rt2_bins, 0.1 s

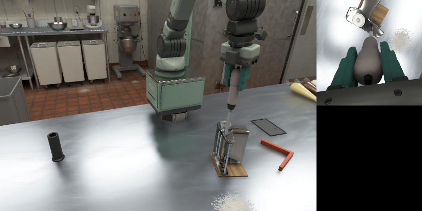R 480 -21 352, -6 13 -99, 94 35 -1, 35. Camera 975 -466 579, -84 32 -44, 35 94 1

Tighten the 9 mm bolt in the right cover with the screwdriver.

0 128 128 128 128 128 128 186
